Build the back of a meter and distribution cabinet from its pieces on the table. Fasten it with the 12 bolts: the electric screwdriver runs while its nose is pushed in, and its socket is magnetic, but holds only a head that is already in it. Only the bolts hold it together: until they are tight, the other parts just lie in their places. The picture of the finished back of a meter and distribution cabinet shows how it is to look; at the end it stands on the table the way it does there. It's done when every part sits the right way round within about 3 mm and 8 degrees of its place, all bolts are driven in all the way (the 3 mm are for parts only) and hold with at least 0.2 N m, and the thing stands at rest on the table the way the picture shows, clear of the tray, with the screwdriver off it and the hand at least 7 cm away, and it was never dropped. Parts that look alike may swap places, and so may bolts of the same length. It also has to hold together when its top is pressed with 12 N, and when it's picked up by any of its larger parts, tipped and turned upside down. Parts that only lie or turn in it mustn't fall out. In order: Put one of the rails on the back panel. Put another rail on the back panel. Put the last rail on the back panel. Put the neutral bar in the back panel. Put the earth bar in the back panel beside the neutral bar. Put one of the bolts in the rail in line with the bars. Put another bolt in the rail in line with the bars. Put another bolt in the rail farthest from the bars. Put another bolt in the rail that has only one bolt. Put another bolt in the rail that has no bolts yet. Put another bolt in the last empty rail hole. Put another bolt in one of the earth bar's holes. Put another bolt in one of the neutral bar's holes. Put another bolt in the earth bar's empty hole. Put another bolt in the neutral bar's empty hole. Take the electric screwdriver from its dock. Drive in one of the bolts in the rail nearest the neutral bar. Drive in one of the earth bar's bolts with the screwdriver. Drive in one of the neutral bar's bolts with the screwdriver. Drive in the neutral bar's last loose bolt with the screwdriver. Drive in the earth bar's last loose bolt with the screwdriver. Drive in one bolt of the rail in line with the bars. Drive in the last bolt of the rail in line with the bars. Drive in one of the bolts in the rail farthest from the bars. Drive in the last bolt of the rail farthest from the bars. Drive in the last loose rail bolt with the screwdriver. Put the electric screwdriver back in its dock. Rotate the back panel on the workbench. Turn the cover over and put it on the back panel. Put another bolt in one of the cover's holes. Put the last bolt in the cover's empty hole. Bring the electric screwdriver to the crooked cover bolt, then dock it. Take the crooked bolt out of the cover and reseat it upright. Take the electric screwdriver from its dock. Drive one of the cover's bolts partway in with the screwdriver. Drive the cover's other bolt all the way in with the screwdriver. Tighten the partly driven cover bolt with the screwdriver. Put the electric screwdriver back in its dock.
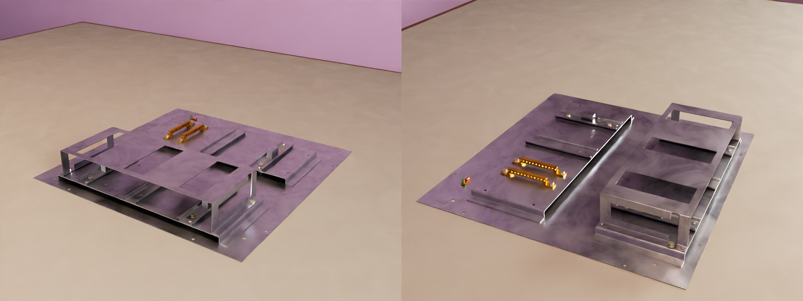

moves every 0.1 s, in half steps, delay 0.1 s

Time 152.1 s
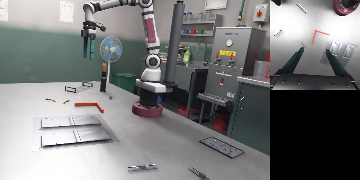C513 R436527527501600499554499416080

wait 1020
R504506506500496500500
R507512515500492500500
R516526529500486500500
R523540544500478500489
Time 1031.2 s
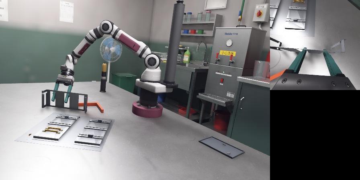C513 R406586512493583444401501513052

R500500500500500500490
R500500500500500500490
R500500500500500500490
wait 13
R500498500
R500492500
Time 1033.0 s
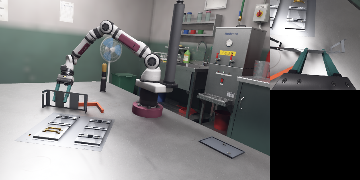C513 R406586512493583444401501513048

R498482500
R498468502
R500458500500502498500
R510454495504506494500
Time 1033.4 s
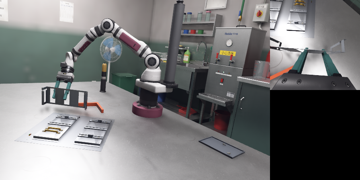C513 R405581513493583444401500513048

R525454486511510487500
R536458475518518477500
R547464463522526470500
R558474454527530466500
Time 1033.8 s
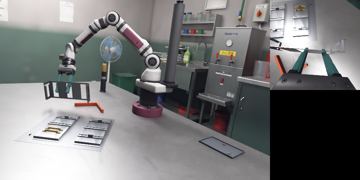C513 R410573510496587452403508522048

R564482447531532462500
R568486443533536456500
R575490441535540454500
R581496440538540453500
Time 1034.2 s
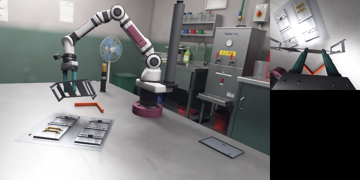C513 R426567498515595475420527553048

R585500436538542451500
R583504432538542451500
R583510432538542451500
R583514432538542453500
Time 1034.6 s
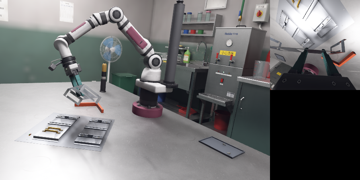C513 R445567483544590493452530583048

R583518434538542453500
R579526436536542453500
R569532437533540456500
R556534446529534464500
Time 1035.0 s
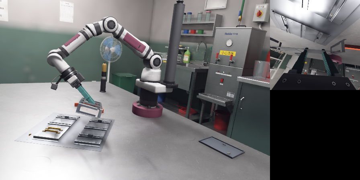C513 R462570469571571499488513598048

R545536459522526472500
R530530476513516483500
R517524487507510490500
R506516494
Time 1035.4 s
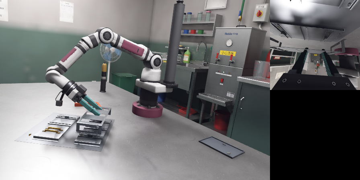C513 R470577461582557496505499600048

hold
hold
R500500500
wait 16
R500502500
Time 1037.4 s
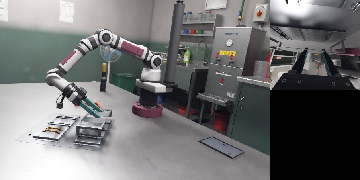C513 R470578460582556496507498600048

R500506500
R498510500
R498514498
R500514498
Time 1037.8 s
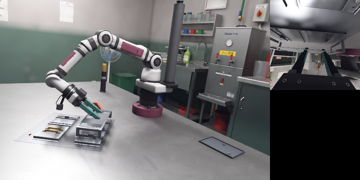C513 R470580460583556496507498600048

R500512500
R500510500
R500508500
R500504500
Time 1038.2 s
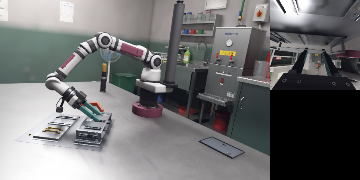C513 R470582460583556496507498600048

R500502500
R500502500
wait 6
R500502500500500500520
hold
hold
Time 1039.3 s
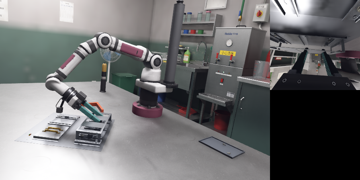C513 R470583460582556496507498600048

hold
hold
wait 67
R494496500
R486490501
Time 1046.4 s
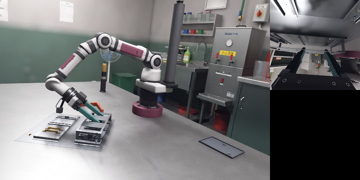C513 R470583460582556496507498600068

R474482502
R468476504
R470470504496496502500
R480464503490488501500
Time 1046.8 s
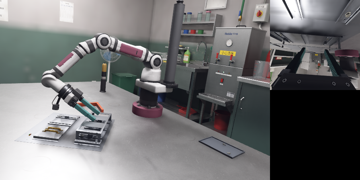C513 R465579461582557496507498600068

R502466498480474503500
R524468496471462506500
R541470491463452507500
R549474488457446507500
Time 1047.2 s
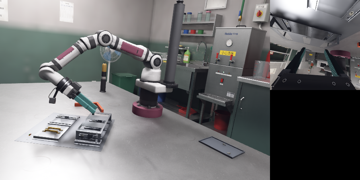C513 R465572461581559502489512599068

R555480488456442505500
R555482490456440503503
R555482490456438501500
R555484488456438499497
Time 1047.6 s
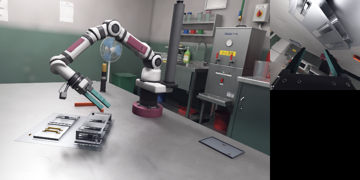C513 R474568459575565513454537581068

R555486486458438497500
R553488488458438495493
R551490490460438495500
R551490490460436493496
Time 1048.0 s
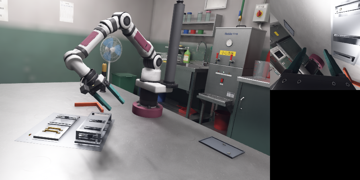C513 R487565457566571525425559529062

R553490490463436491500
R555492490463436491495
R555494490465434489500
R553496488465434487496
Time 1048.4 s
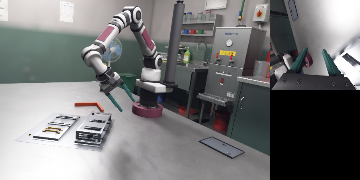C513 R497564455555577533427563473053

R553496488467434488500
R553496486467434488495
R551498484469432486500
R551498486471432484496
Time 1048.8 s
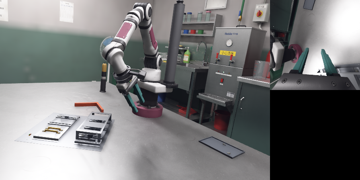C513 R508563452543582537459555427044

R553498488471432484500
R555500488473432484496
R553502486475430484500
R551502484475430484496
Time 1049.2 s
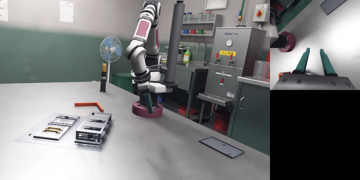C513 R520564448532586540509539408036

R551502486475430484500
R553504486477430482495
R555504486479428482500
R555504484481428485496
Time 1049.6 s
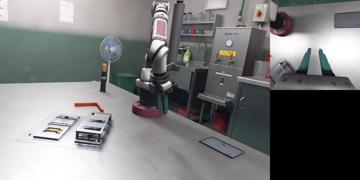C513 R532564444522590538560518422027

R555508484481428485500
R555510484481428483496
R553510484483426483500
R551512482483426485500
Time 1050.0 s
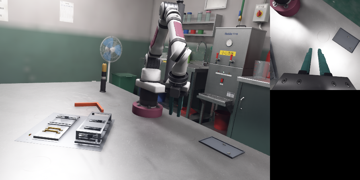C513 R545566440512593534594501465019

R551512482485426485500
R553514482485426485500
R553514484485426487500
R553514484487426487503
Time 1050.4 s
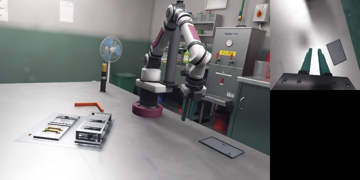C513 R557569436505596529597489522019

R551514484489426487500
R551512482489428487500
R553512482489430489497
R553514484489430489500
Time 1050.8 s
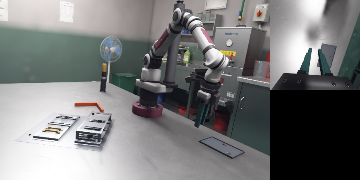C513 R569571433499598521569485571022

R551518486489430489500
R549520484489430491500
R548520481489428491500
R548522481491428491500
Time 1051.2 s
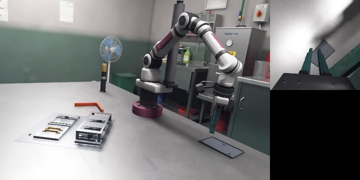C513 R580574431497599514527487595018

R551526484490430493500
R551528484488432493500
R545530485490442493500
R535530487492454495500
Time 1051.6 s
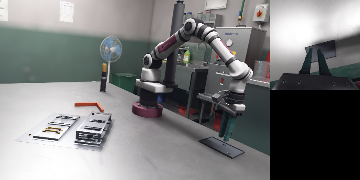C513 R592580428497600504467495594018

R523526492494470498500
R510518497496484498500
R504510498
R500506498
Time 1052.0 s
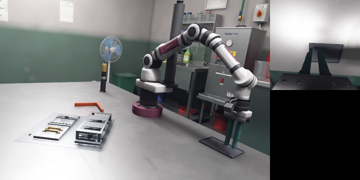C513 R597586427499600500444499583018

hold
R500500500500500500500
hold
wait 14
R500504500
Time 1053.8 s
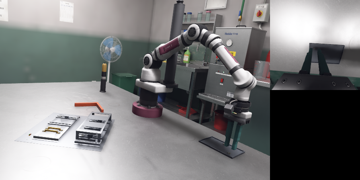C513 R597587427499600500444499583018

R500508500
R500514500500498500500
R500520500
R500522502500498500500
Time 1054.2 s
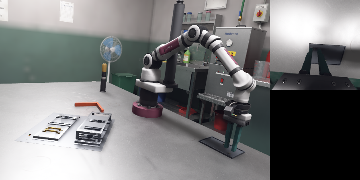C513 R597589427499600500443499582018

R500520502
R500516500500498500500
R500510500
R500506500
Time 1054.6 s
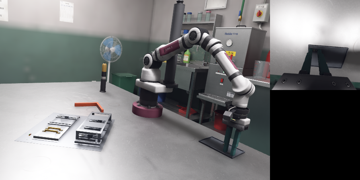C513 R597593427499600500442499582018

hold
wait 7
R500502500500500500495
hold
hold
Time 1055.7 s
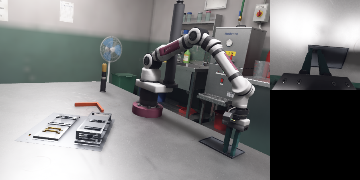C513 R597593427499600500442499581017

R500502500500500500496
hold
R500502500500500500497
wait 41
R500500500
R500496502
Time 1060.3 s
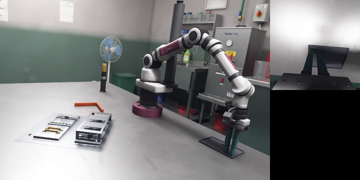C513 R597593427499600500442499581011

R500490502
R498482500500502500500
R492474497500506500500
R480470497500518500500
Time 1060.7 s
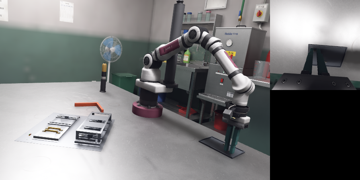C513 R597590427499600500443500582011

R466470499502534500500
R446474502502552500497
R431480505500564500500
R428486503500572500500
